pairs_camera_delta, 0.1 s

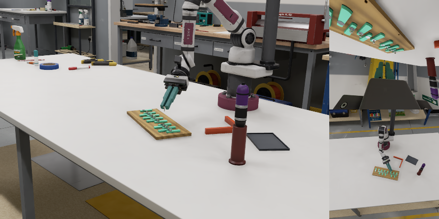R 3 -15 1390, -33 70 -63, 93 12 -35, 6. Camera 1213, 2 -96 -27

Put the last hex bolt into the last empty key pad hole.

position x=-7 y=+26 z=+9 rotation rx=-2.8 ry=-0.1 rz=+1.3 grip=-3
